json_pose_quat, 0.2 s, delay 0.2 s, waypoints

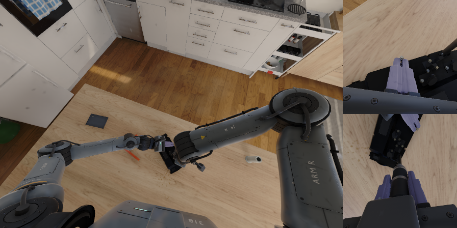R 244 -40 198, -2 0 -100, 97 -25 -2, 30. L 315 29 56, 18 -75 -64, -97 -23 0, 2. Base. Head 10 68. Camera 216 10 860, 37 7 -93, 18 -98 0
{"right": {"position": [0.244, -0.040, 0.198], "rotation": [0.007, -0.790, -0.613, 0.009], "gripper": 0.030}, "left": {"position": [0.315, 0.029, 0.056], "rotation": [0.262, 0.711, -0.563, 0.331], "gripper": 0.002}, "base": [0.000, 0.000, 0.000], "head": [0.176, 1.185]}

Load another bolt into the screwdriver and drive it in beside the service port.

{"right": {"position": [0.244, -0.040, 0.194], "rotation": [0.001, -0.790, -0.613, 0.008], "gripper": 0.001}, "left": {"position": [0.315, 0.029, 0.053], "rotation": [0.260, 0.712, -0.563, 0.329]}, "head": [0.179, 1.186]}
